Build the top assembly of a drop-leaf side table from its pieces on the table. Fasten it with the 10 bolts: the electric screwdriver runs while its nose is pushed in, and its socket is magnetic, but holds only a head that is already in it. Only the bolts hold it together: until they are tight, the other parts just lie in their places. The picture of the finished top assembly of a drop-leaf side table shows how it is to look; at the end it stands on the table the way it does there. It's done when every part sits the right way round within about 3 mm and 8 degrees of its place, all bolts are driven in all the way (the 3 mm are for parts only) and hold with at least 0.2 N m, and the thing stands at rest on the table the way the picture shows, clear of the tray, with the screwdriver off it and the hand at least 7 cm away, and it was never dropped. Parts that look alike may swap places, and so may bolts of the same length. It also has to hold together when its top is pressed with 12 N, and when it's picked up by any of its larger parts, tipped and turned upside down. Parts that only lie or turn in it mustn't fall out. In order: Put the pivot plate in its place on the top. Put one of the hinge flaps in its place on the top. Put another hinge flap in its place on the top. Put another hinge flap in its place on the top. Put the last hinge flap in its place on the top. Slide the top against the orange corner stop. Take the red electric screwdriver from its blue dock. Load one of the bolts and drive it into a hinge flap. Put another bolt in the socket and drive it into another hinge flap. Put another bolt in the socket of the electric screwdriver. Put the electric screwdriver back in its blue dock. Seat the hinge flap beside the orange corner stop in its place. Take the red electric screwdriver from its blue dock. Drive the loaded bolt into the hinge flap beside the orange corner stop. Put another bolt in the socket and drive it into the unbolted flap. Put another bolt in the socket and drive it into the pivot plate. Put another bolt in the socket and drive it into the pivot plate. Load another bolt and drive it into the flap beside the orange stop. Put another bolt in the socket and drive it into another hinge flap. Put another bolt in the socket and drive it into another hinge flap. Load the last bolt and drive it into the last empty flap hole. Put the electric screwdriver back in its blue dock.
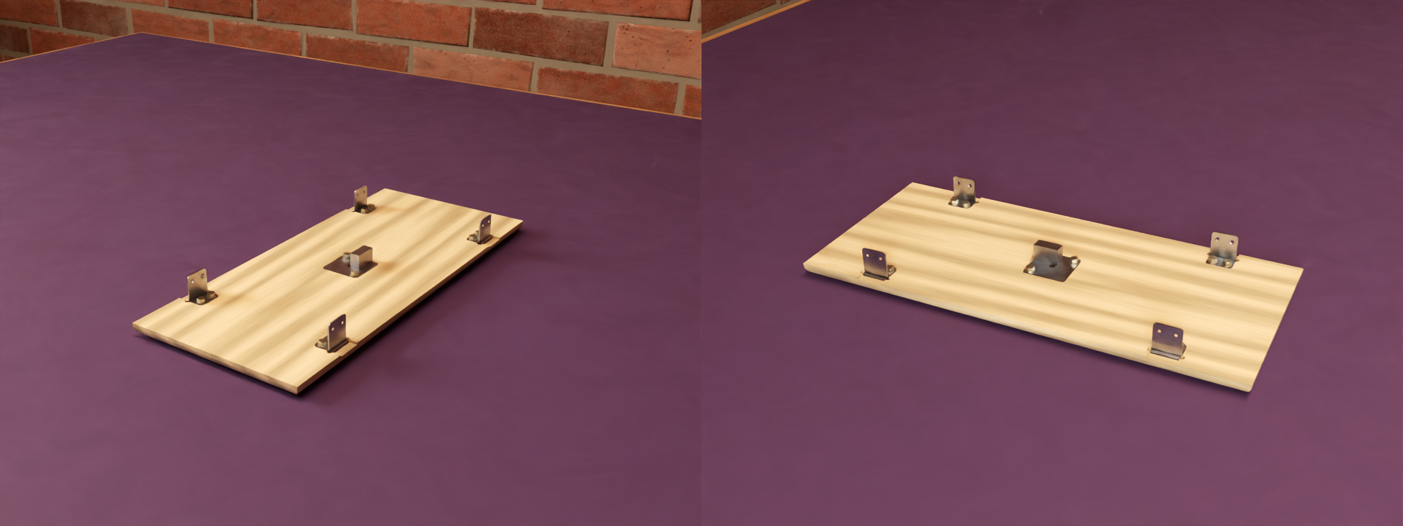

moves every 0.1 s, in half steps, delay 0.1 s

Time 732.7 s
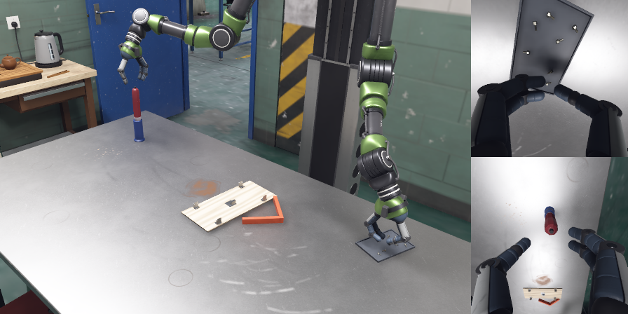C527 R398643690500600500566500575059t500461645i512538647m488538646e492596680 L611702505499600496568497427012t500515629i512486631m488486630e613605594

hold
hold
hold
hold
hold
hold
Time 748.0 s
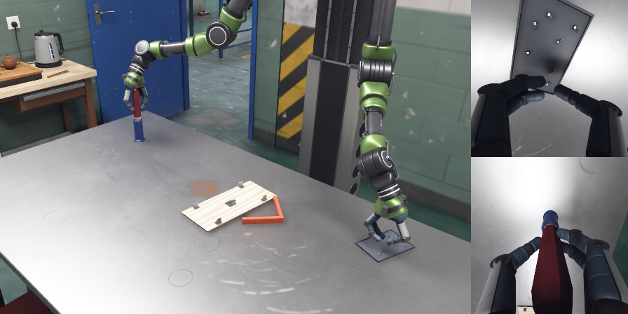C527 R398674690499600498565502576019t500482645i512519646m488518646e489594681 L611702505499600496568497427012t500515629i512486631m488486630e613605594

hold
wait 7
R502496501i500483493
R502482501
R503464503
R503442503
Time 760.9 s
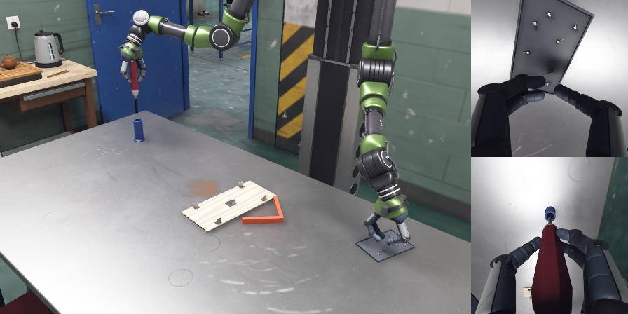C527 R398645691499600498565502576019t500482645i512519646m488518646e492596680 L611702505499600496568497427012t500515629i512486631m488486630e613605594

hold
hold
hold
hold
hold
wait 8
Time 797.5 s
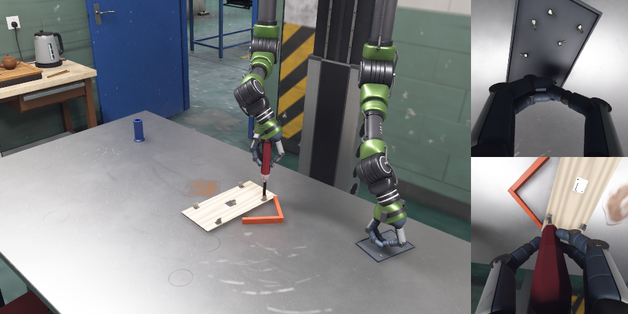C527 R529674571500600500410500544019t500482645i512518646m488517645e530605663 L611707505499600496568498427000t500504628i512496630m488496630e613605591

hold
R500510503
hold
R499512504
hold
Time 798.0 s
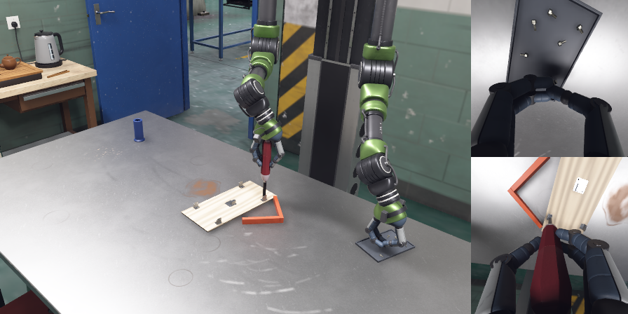C527 R529674571500600500410500544019t500482645i512518646m488517645e530605663 L611707505499600496568498427000t500504628i512496630m488496630e613605591

R500514506
hold
R500514506
R500516506
hold
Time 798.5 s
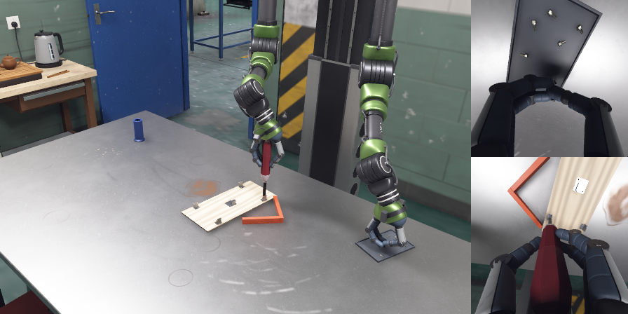C527 R529674571500600500410500544018t500482645i512518646m488517645e530605662 L611707505499600496568498427000t500504628i512496630m488496630e613605591

hold
R500514506
hold
hold
hold
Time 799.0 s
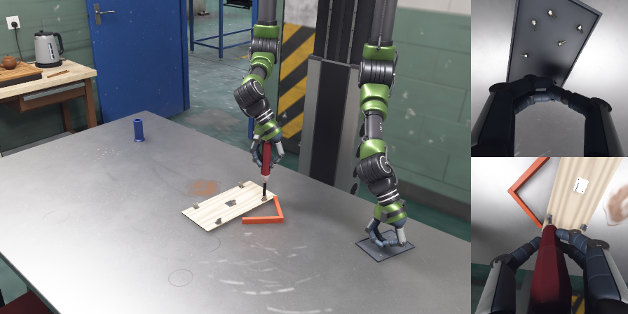C527 R529675571500600500410500544018t500482645i512518646m488517645e530605662 L611707505499600496568498427000t500504628i512496630m488496630e613605591

hold
hold
hold
hold
hold
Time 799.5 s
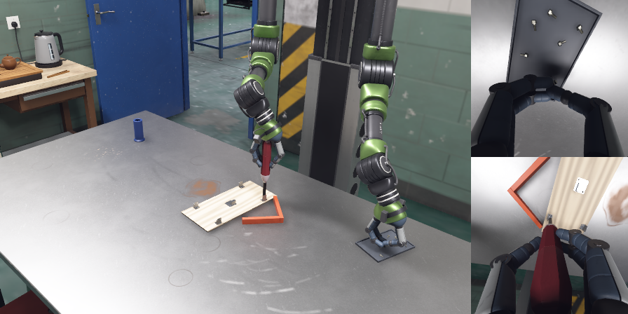C527 R529675571500600499410500544019t500482645i512518646m488517645e530605662 L611707505499600496568498427000t500504628i512496630m488496630e613605591

hold
hold
hold
hold
hold
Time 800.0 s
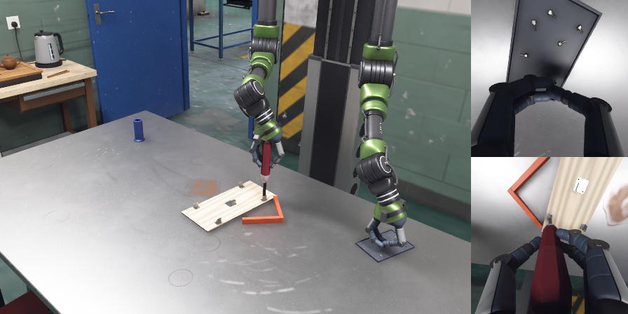C527 R529675571500600499410500544019t500482645i512518646m488517645e530605662 L611707505499600496568498427000t500504628i512496630m488496630e613605591

hold
hold
hold
hold
hold
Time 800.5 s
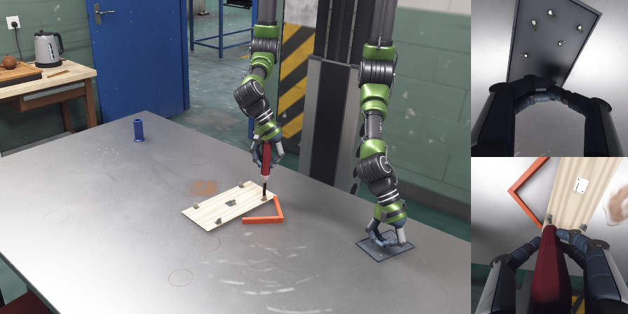C527 R529675571500600499410500544019t500482645i512518646m488517645e530605663 L611707505499600496568498427000t500504628i512496630m488496630e613605591

hold
hold
hold
hold
hold
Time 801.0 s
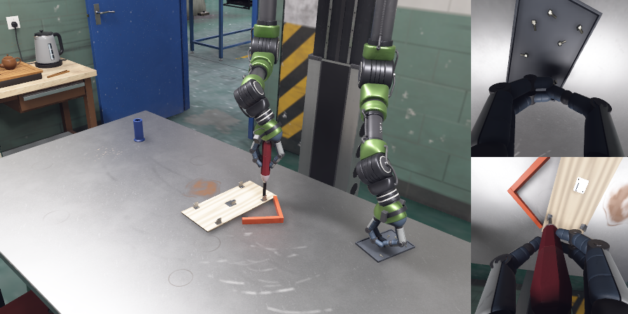C527 R529675571500600499410500544019t500482645i512518646m488517645e530605663 L611707505499600496568498427000t500504628i512496630m488496630e613605591

hold
hold
hold
hold
hold
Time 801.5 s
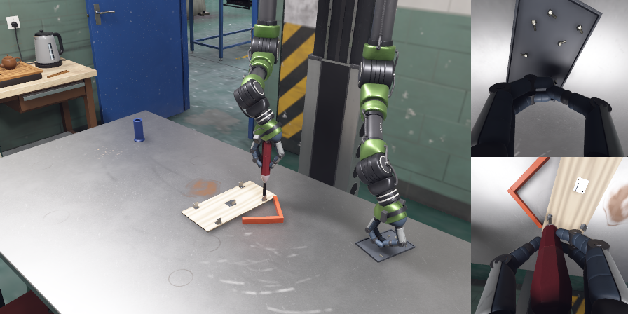C527 R529675571500600499410500544019t500482645i512518646m488517645e530605663 L611707505499600496568498427000t500504628i512496630m488496630e613605591

hold
hold
hold
hold
hold
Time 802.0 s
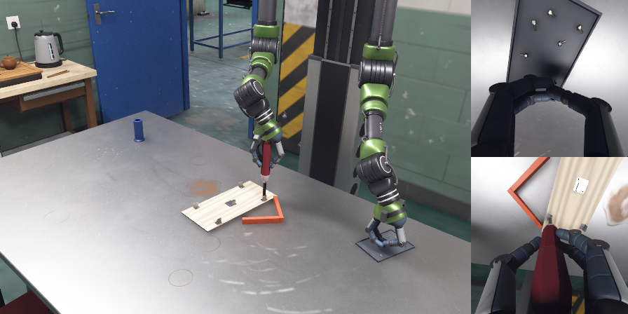C527 R529675571500600499410500544019t500482645i512518646m488517645e530605663 L611707505499600496568498427000t500504628i512496630m488496630e613605591

hold
hold
hold
hold
hold
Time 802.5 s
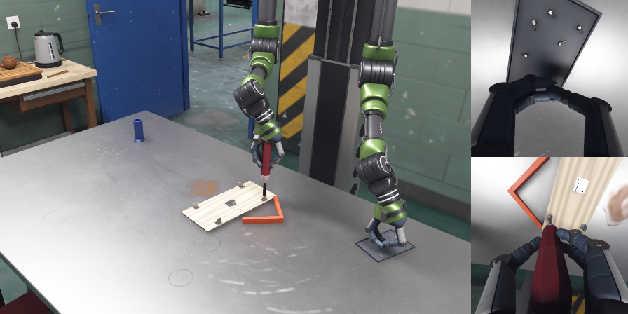C527 R529675571500600499410500544019t500482645i512518646m488517645e530605663 L611707505499600496568498427000t500504628i512496630m488496630e613605591

hold
hold
hold
hold
hold
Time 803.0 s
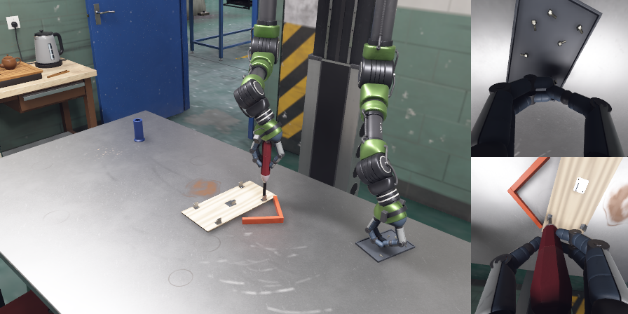C527 R529675571500600499410500544019t500482645i512518646m488517645e530605663 L611707505499600496568498427000t500504628i512496630m488496630e613605591

hold
hold
hold
hold
hold
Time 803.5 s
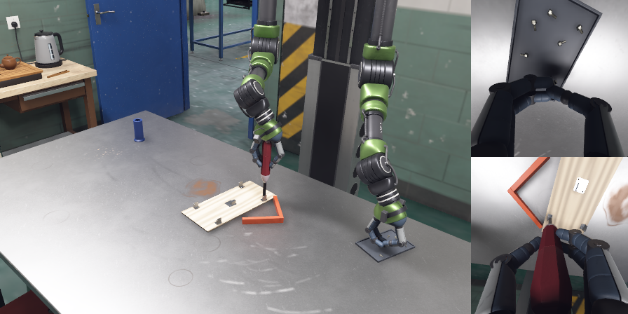C527 R529675571500600499410500544019t500482645i512518646m488517645e530605663 L611707505499600496568498427000t500504628i512496630m488496630e613605591

hold
hold
hold
hold
hold
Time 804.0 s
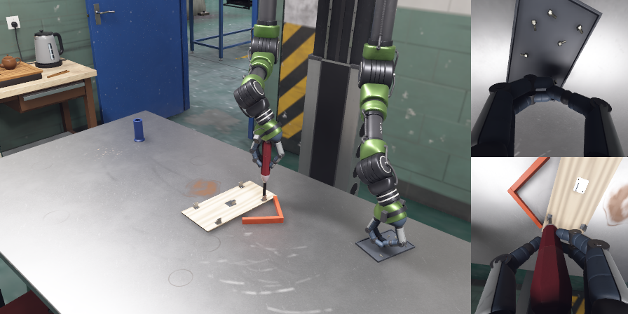C527 R529675571500600499410500544019t500482645i512518646m488517645e530605663 L611707505499600496568498427000t500504628i512496630m488496630e613605591

hold
hold
hold
hold
hold
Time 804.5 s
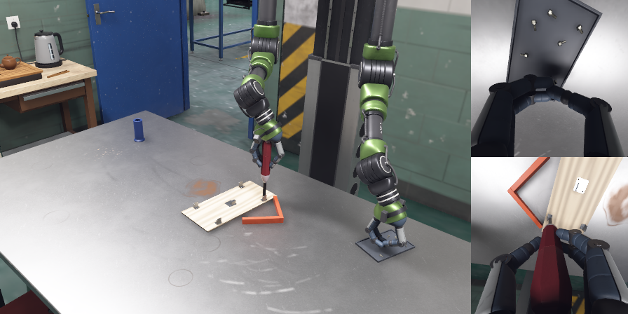C527 R529675571500600499410500544019t500482645i512518646m488517645e530605663 L611707505499600496568498427000t500504628i512496630m488496630e613605591

hold
hold
hold
hold
hold
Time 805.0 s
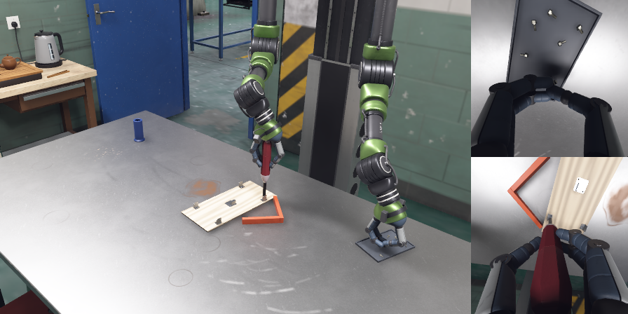C527 R529675571500600499410500544019t500482645i512518646m488517645e530605663 L611707505499600496568498427000t500504628i512496630m488496630e613605591

hold
hold
hold
hold
hold
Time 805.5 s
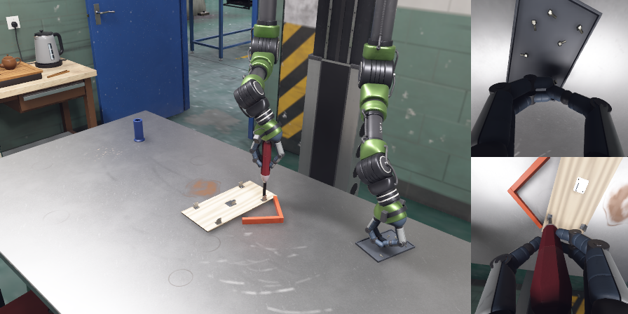C527 R529675571500600499410500544019t500482645i512518646m488517645e530605663 L611707505499600496568498427000t500504628i512496630m488496630e613605591

hold
R500512506 L496498505498502499500
R500508506 L487494515494512495500
R499504504501500498500 L475490529489522491500
R495500503501500496500 L461484543483534489500
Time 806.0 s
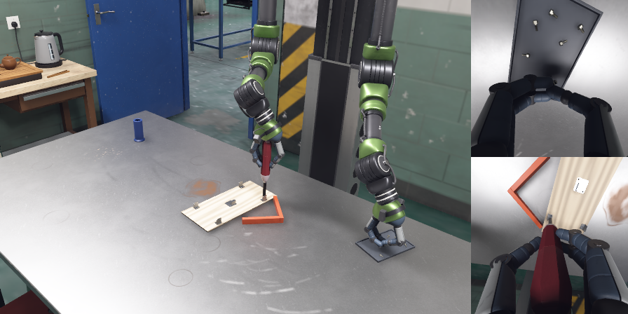C527 R529675571500600500410500544019t500482645i512518646m488517645e530605663 L610706506501600495566495425000t500504628i512496630m488496630e613605592

R486496501502500488500 L452480551482542487500
R475498502504500480500 L445476558479548485500
R462500499506500471500 L442476561476552485500
R453504494509500465500 L441478566475554484500
R447508491510500461500m500485495 L439478566475556484500
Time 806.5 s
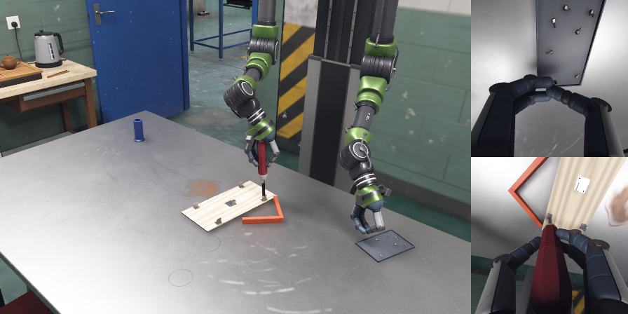C527 R525674571511599502411509544019t500482645i512518646m488517645e528604659 L600702516507598480540479411000t500504628i512496630m488496630e618604606

R446512493509500458500 L437478567475558484500
R448516493509500458500 L437476567475558484500i500501499m500503499
R451516493508500462500 L437476567475558484500t500498499
R458512493507500467500 L439476569476558482500t500497499i500502499
R467508496506500474500 L439476569476556482500i500502498m500504498
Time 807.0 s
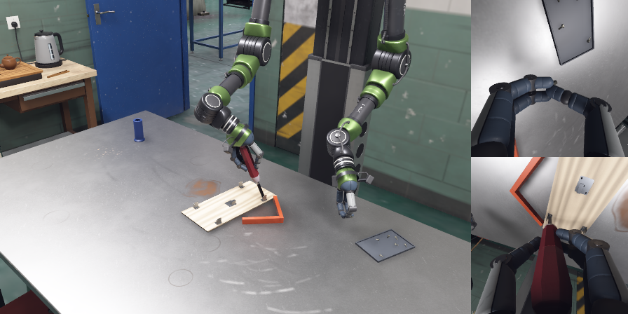C527 R515676568538592507416530545019t500482645i512518646m488517646e519601645 L588697529508591460499460408000t500504628i512496630m488496630e632601614

R474498496504500480500 L440474567475556484500t500498500i500501499m500503499
R481484497503500487500m500485494 L440474567475556484500
R490464494504500493500 L442474568475558484500
R502446488505498497500 L442476568476558482500
R519432477507496501500 L442476568476558482500i500502499
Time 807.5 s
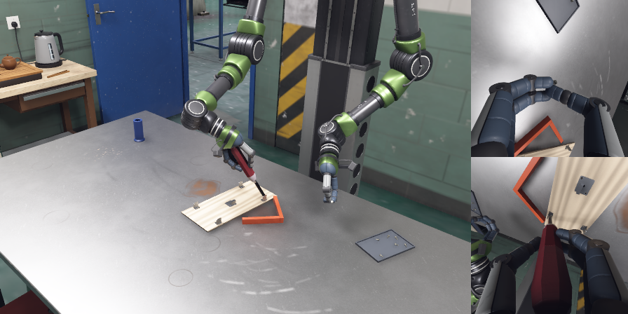C527 R511674567548587510420539547019t500482645i512518646m488517646e512598637 L576692541500582443460448425000t500503628i512496630m488496631e644599605

R542422463512492505500 L442476568474556481500
R563416448515490507500 L441476566474556481500
R580412434519488508500 L444476563476556482500m500504498
R591412428521486510500 L446476557477552483500
R595414426522486508500 L450476552479548485500
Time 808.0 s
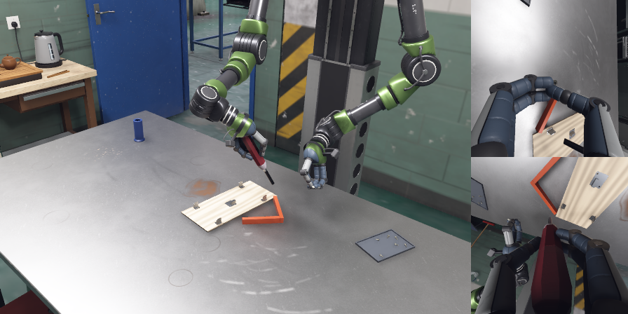C527 R521658558544587521416531545019t500482645i512518646m488517646e515597633 L564687554485572433429445456000t500503628i512496630m488496631e647599591

R592420429521486510500 L454478545482542487500t500498499
R582432438518488507500 L462476536486534488500
R566448451515490507500 L469478527491526492500
R547466469510494503500 L479478516494518495500
R531482485506496502500 L485482508
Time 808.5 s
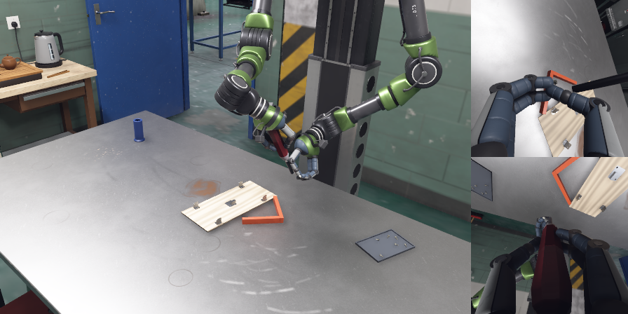C527 R537645545536586537411520541019t500482645i512518646m488517646e519589617 L555683560474567430417448482000t500503628i512496630m488496631e646598585

R517492496
hold
hold
hold
hold
hold
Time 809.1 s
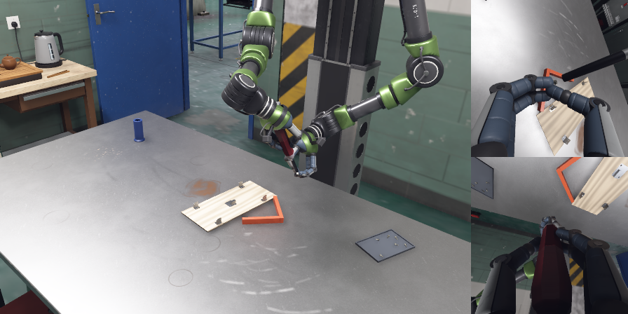C527 R540644544535585539410519540019t500482645i512518646m488517646e521587614 L554681561472566431416448485000t500503628i512496630m488496631e648598586

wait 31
L499498502
L497496500
L497492497
L497488497
L498488496
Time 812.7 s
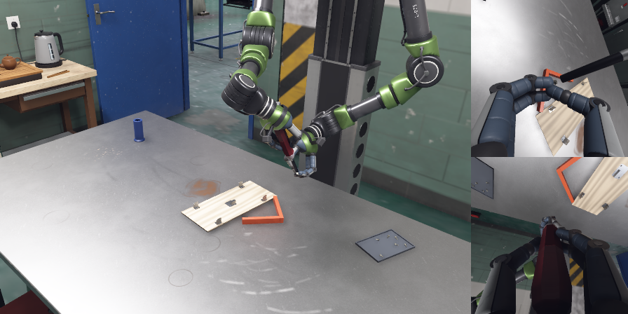C527 R540644544535585539410519540019t500482645i512518646m488517646e521587614 L553680560472566431416448484000t500503628i512496630m488496631e648598586

hold
hold
hold
L500498503
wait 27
R500498503
hold
R502498504i500483494
R502498504
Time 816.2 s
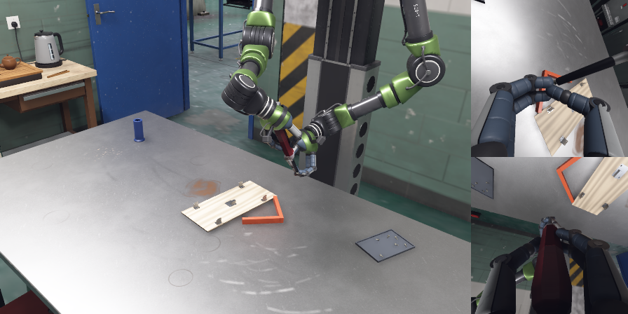C527 R540644544535585539410519540019t500482645i512518646m488517646e521587614 L553679560472566431416448485000t500503628i512496630m488496631e649598587

hold
R499498504m500484493
R497500503
R499500502
Lt500501501i500500499m500500499
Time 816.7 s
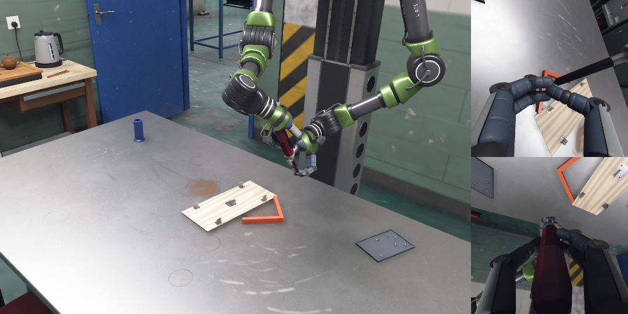C527 R540644544535585539410519540019t500482645i512518646m488517646e521587614 L553679560472566431416448485000t500503628i512496630m488496631e649598587

R502498501
Lm500501499
R503496503 Lt500499499i500502499m500502499
R502496504 Lt500498499m500503499
R502496507 Lt500497498i500503498m500505498
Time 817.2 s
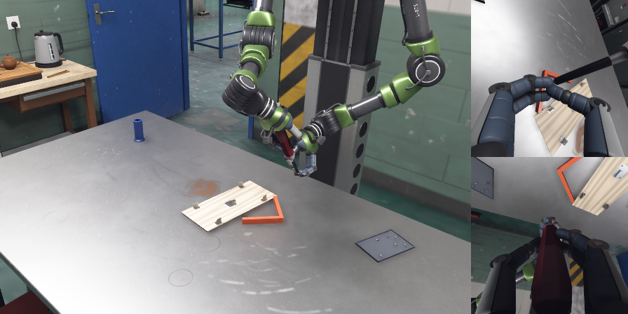C527 R541645544535585539410519540019t500482645i512518646m488517646e521587614 L553679560472566431416448485000t500504629i512496630m488496631e649598587

R499498507 Li500502499
R498498506 Lt500498499
R496500502
hold
R500500500
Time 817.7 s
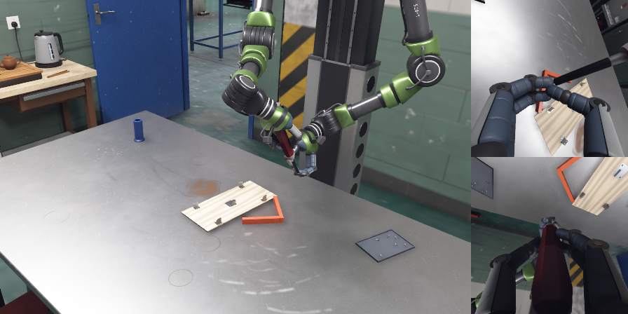C527 R541645544535585538410519540019t500482645i512518646m488517646e521587614 L553679560472566431416448485000t500503628i512496630m488497631e649598587

R503498500
R503498503
R502496504
R500498506
hold
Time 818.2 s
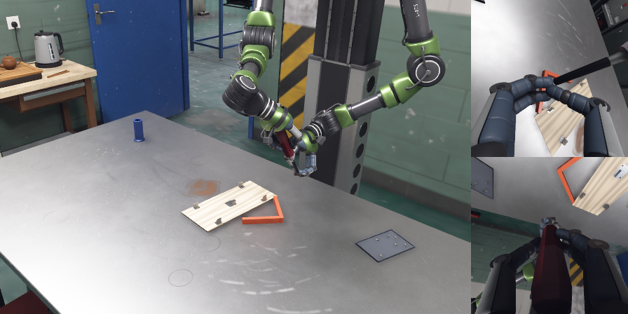C527 R541645544535585539410519540019t500482645i512518646m488517646e521587614 L553679560472566431416448485000t500503628i512496631m488497631e649598587

L500500503
hold
hold
Rm500485494
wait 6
Ri500483493
L500500506
hold
L502504507
L503508505
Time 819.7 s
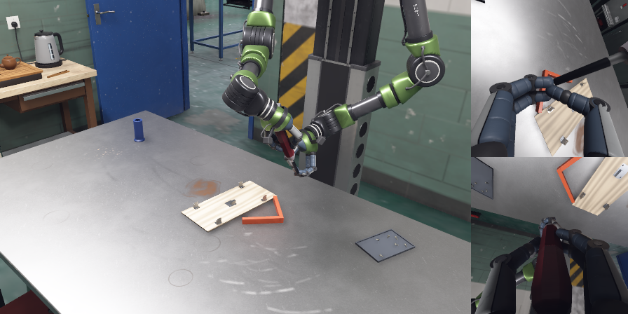C527 R541645544535585539410519540019t500482645i512518646m488517646e521587614 L553679560472566431416448485000t500503628i512496631m488497631e649598587

L505512510
L505512510
L503508508t500501501i500499501m500500499
hold
Li500499500
